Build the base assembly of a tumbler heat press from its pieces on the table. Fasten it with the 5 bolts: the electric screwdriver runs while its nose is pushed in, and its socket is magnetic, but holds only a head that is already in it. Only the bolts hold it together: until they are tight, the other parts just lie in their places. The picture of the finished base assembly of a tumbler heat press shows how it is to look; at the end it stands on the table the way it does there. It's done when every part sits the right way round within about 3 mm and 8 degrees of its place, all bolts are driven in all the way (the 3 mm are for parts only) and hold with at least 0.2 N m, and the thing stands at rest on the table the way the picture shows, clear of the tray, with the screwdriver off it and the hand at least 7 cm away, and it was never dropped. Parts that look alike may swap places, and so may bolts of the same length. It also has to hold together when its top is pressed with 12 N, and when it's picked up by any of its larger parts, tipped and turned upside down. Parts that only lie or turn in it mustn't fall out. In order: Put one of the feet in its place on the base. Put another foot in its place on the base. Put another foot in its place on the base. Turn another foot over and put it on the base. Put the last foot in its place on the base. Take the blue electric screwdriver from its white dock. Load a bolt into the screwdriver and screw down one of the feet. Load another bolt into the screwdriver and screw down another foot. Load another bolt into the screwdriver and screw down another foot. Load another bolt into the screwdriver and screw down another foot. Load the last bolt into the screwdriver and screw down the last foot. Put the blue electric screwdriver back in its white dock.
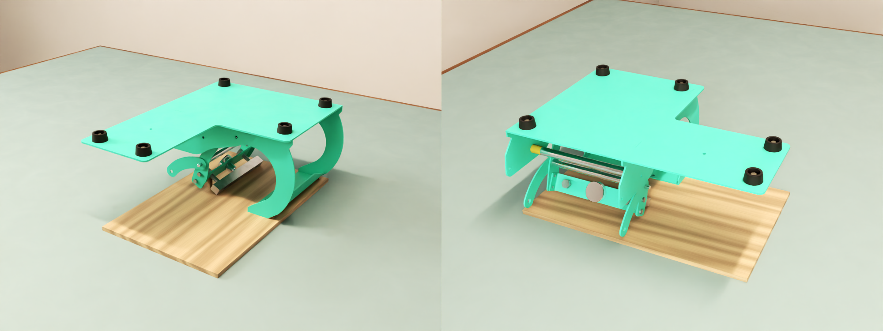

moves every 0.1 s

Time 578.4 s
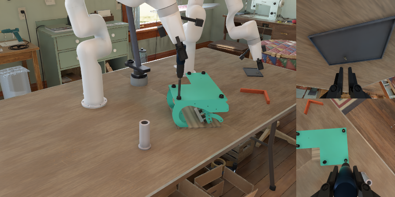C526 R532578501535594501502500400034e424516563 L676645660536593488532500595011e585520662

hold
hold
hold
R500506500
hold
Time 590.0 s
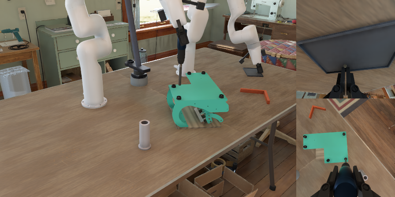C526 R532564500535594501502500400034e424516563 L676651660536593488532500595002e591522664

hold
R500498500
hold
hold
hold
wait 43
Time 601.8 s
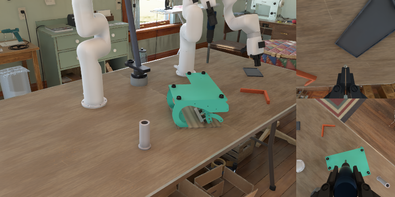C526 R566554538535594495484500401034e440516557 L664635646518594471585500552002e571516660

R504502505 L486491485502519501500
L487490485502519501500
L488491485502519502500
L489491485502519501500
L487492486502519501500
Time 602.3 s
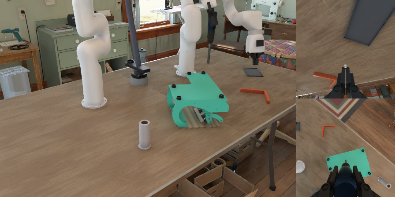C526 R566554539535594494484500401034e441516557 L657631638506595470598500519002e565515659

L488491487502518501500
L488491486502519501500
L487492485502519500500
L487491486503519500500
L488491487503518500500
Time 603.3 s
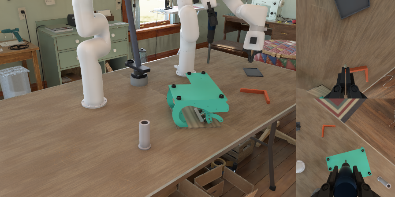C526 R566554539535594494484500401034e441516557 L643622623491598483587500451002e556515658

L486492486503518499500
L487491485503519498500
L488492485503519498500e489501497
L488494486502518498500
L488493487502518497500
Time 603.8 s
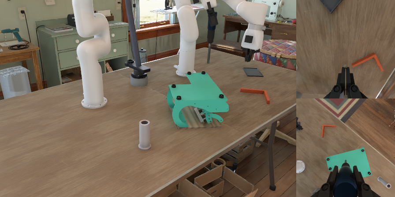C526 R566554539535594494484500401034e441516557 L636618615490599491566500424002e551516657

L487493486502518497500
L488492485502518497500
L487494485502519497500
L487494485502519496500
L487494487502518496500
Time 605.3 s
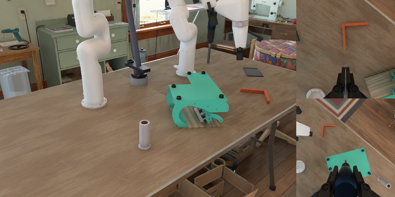C526 R566554539535594494484500401034e441516557 L616608591513599495469500405002e534519665

L488494485498518495500
L488495486497518495500
L488496487496518495500
L488495487496518495500e493504510
L487496486496518495500
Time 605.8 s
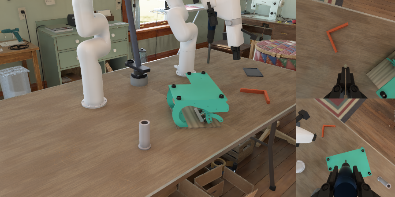C526 R566554539535594494484500401034e441516557 L610605584519597485439500421002e531521671

L487496483496518495500
L487497483496517496500
L488496483495518496500
L488496484494518497500
L488496485494517497500
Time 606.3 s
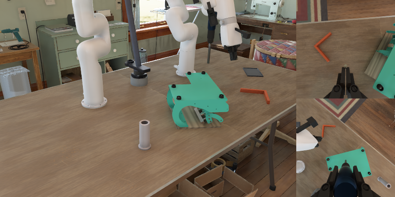C526 R566554539535594494484500401034e441516557 L603603575519593470416500445002e532522676

L487496484494518497500
L486496484494518497500
L487497485494517498500
L486497485493517498500
L486497485493517498500
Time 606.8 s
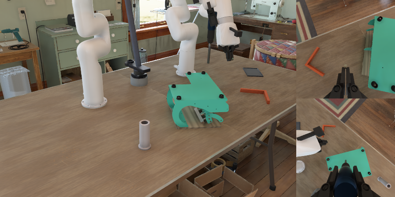C526 R566554539535594494484500401034e441516557 L596601566512588454403500475002e538521681

L486497484492518499500
L486498484492518500500
L487499485492517500500
L487499485493517500500
L486500486493518501500
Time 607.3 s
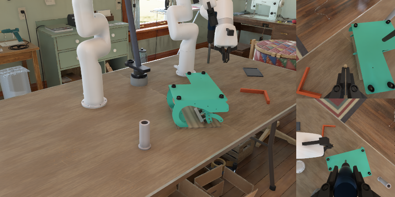C526 R566554539535594494484500401034e441516557 L589601558495581442400500508002e550519682

L485499485492518501500
L485500486492517502500
L486501486492517502500
L487501487492518503500
L487502487493518503500
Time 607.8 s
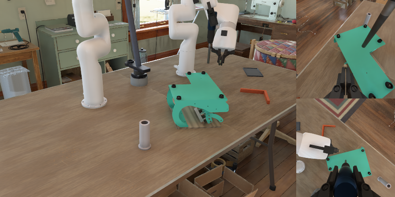C526 R566554539535594494484500401034e441516557 L582601551472572436408500539002e561517677

L487504487493517504500
L486507487493517504500
L488509489493517505500
L489509490493518505500
L491509491494516506500
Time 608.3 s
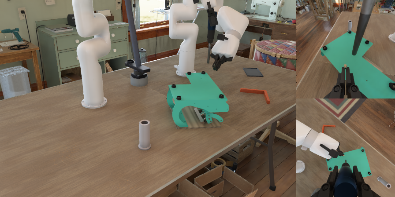C526 R566554539535594494484500401034e441516557 L575605544447560440425500566002e565515663

L491509493495514505500
L495506496497508503500
hold
hold
L500501501500500500500
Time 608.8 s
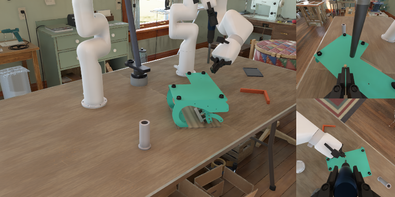C526 R566554539535594494484500401034e441516557 L573607542439556444432500573002e565516654

hold
L500500500
hold
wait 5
R502498499 L498502498499503501500
R503498497 L495504497499505502500
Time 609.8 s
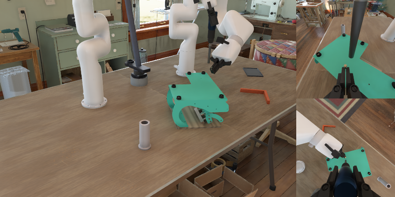C526 R567554539535594494484500401034e441516557 L572608542437555445434500575002e565516653

L495505497499504502500
L497502497
hold
hold
hold
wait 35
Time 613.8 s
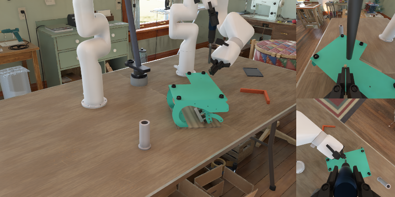C526 R567554539535594494484500401034e442516556 L571609541435554446436500577002e565516650

hold
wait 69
L499498500
L499496500
L498493500
L496490501
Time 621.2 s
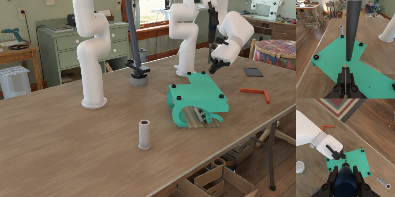C526 R567554539535594494484500401034e442516556 L571607541435554446436500577002e565516651

L496490502
L497490501
L498492501
L499494500
hold
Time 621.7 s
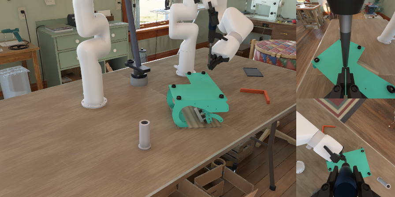C526 R567554539535594494484500401034e442516556 L570603542436554446436500577002e565516655

R500500500500501500500
R500500500500504500500 L501498500
R501500499500507500500 L501498500500500500500
R501500499500512500500
R501500498500516500500
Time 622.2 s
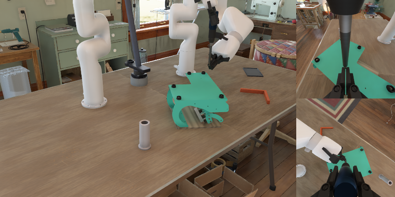C526 R567553538534594491473501404034e442516556 L570602542436554446436500577002e565516655

R500500499499518500500
R500501499499518500500
R500501499499516500500
R501501498500512500500
R501500498499507500500
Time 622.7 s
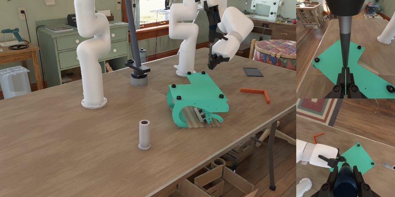C526 R568553538530594482446501416034e445516555 L570602542436554446436500577002e565516655

hold
hold
hold
hold
hold
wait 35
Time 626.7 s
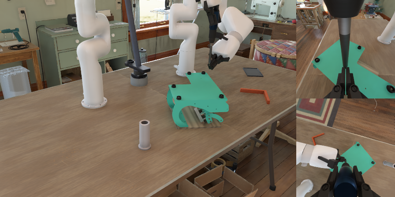C526 R568553538529594482444501417034e445516555 L570602542436554446436500576001e565516655

R500500500499498500500
R500500500499494500500
R500500500499489500500
R500500500499485500500
R500498500499484499500
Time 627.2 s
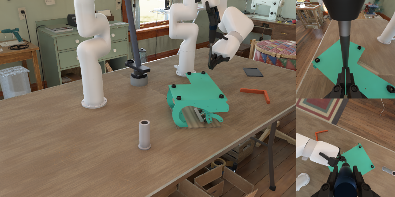C526 R568554538532594487460501408034e444516555 L570602542436554446436500576002e565516655

R500498500499483499500
R501498500498482500500
R501498500499482500500
R500498500499485499500
R500498500499488499500
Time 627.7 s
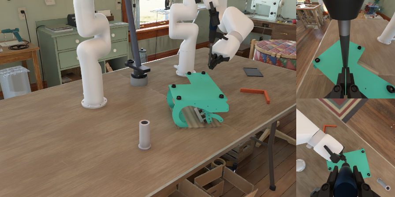C526 R568553538535594497489501401034e443516555 L570602542436554446436500576001e565516655

R500498501498492499500
hold
R500498499
R501499500
R500499501
hold
R500498501
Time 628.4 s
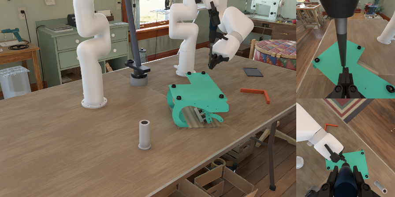C526 R568553538535594498494500400034e442516556 L570602542436554446436500577000e565516655

hold
hold
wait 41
L500500500500500500514
L500500500500500500511
hold
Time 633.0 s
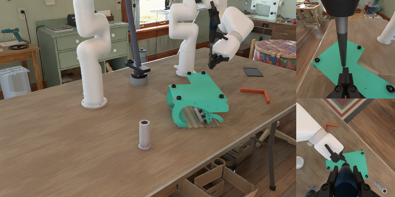C526 R568553538535594498494500400034e442516556 L570602542436554446436500577000e565516655

hold
hold
hold
hold
hold
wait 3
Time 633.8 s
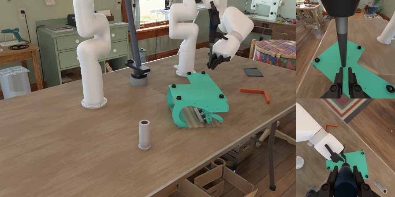C526 R568553538535593498494500400034e442516556 L570602542436554446436500577011e565516655

hold
hold
hold
hold
hold
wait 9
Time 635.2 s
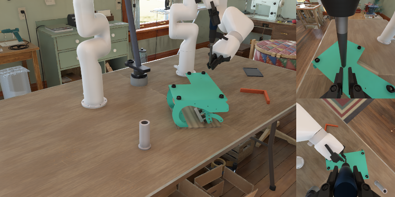C526 R568553538535593498494500400034e442516556 L570602542436554446436500577011e565516655

hold
hold
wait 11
L501500501
L503500503500500500508
L508500507
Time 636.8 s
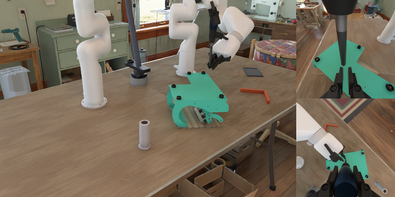C526 R568553538536593498494500400034e442516556 L571602543436554446436500577011e565516656

L513499512500500499517
R497497499 L519497518501500498500
R492495498 L524495523502500498519
R483494495 L528493527503500497500
R473495494 L531489529504500496504
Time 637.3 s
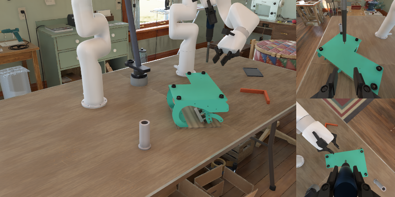C526 R563552537536593498494500400034e439515557 L582600554438558447435500576038e566515663

R463500492 L531486531504500496500
R456507491 L530485534504500496500
R455516489 L529487535504501495500
R455522489 L529488535504501495500
R460526492 L527492532504501496500
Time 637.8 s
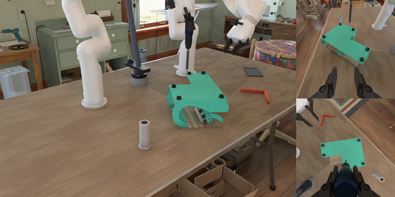C526 R540559531536593498494500400034e420517567 L598593573443567451435501576039e563517675

R468528494 L523496527504501496500
R476528496 L517501520
R483521496 L511503512502500498500
R490514499 L505504507
R495507500
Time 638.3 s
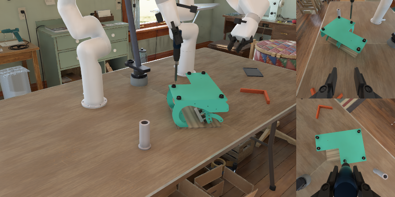C526 R530571529536593498494500400034e410521572 L605594581446570454436500576039e562517678

R498504501
hold
hold
hold
hold
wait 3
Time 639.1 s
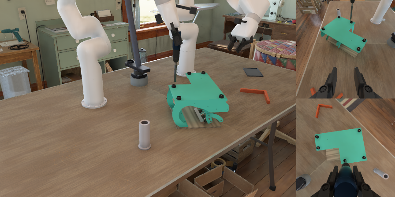C526 R530572529536593498494500400034e410521572 L605594581446571454436500577039e562517677

hold
hold
hold
hold
hold
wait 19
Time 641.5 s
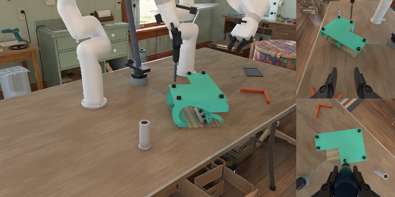C526 R530572529536593498494500400034e410521572 L605594581446571454436500577039e562517677

hold
hold
hold
hold
hold
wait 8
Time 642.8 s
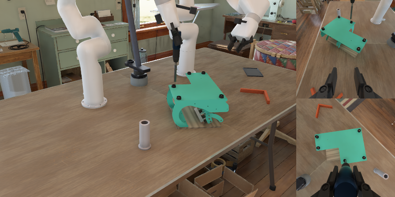C526 R530572529536593498494500400034e410521572 L605594581446571454436500577039e562517677

hold
hold
hold
hold
hold
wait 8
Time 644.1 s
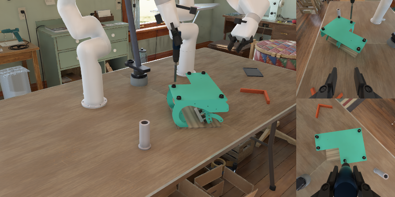C526 R530572529536593498494500400034e410521572 L605594581446571454436500577039e562517677

hold
hold
hold
hold
hold
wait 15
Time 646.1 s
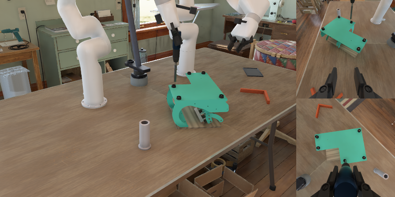C526 R530572529536593498494500400034e410521572 L605594581446571454436500577039e562517677

hold
hold
hold
hold
hold
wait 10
